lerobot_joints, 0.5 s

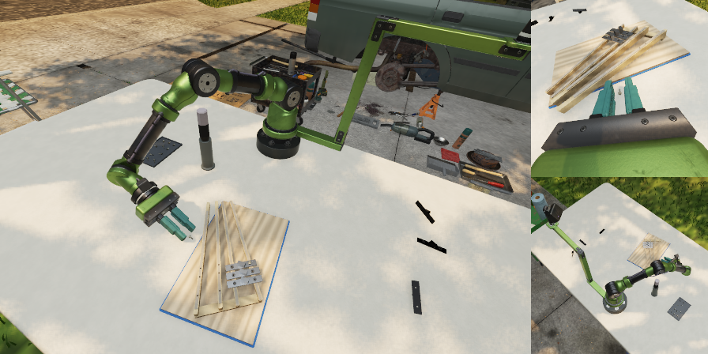R joints 25 66 1 70 25 104 9, 496 -25 27, 6 90 -42, 100 -7 0, 21. Camera 721 275 562, -66 -29 -69, -47 88 8
{"j1.pos": 25.1, "j2.pos": 65.5, "j3.pos": 0.7, "j4.pos": 69.6, "j5.pos": 25.3, "j6.pos": 103.6, "j7.pos": 9.1, "grip.pos": 22}

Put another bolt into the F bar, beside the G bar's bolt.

{"j1.pos": 26.0, "j2.pos": 66.8, "j3.pos": 1.6, "j4.pos": 68.7, "j5.pos": 25.0, "j6.pos": 105.1, "j7.pos": 8.0, "grip.pos": 22}
